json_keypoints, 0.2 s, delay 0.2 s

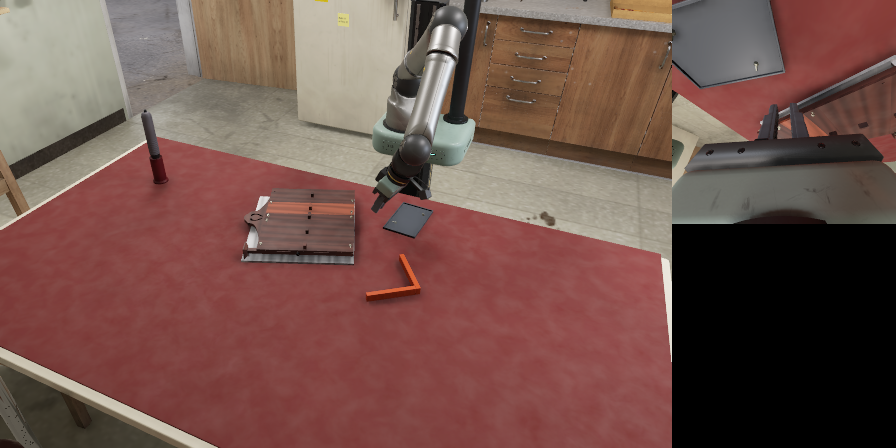R 551 78 826, -9 -42 -91, 98 -21 0, 16. Base. Camera 1688 443 1616, -75 -32 -58, -40 92 0
{"arm": {"points": [561.7, 127.8, 934.5, 533.1, 81.7, 825.9, 568.4, 74.2, 825.9]}, "base": [0.0, 0.0, 0.000]}

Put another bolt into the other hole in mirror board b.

{"arm": {"points": [560.7, 179.8, 907.3, 519.8, 109.8, 816.7, 557.3, 98.6, 816.8]}, "base": [0.0, -0.1, 0.000]}
